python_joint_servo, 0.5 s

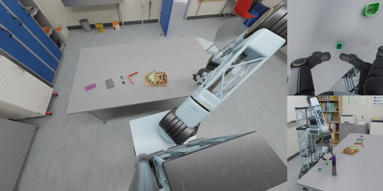R joints 65 48 14 103 -18 33 119, 453 -532 46, 0 3 -100, -93 -36 -1, 25, tips 0 -25 158, 30 125 157, 0 23 160, -30 125 157. Torso joints 505. Base. Camera 3 185 878, 47 -13 -88, -26 -96 0
arm.servo_j([1.128, 0.830, 0.248, 1.790, -0.306, 0.576, 2.072])
arm.gripper.move(0.025)
arm.move_thumb(0.000, -0.025, 0.158)
arm.move_index(0.030, 0.125, 0.157)
arm.move_middle(0.000, 0.023, 0.160)
arm.move_ring(-0.030, 0.125, 0.157)
torso.move(0.505)
base.move(0.000, 0.000, 0.000)

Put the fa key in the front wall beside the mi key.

arm.servo_j([1.134, 0.828, 0.231, 1.792, -0.313, 0.564, 2.163])
arm.move_index(0.030, 0.124, 0.157)
arm.move_ring(-0.030, 0.124, 0.157)
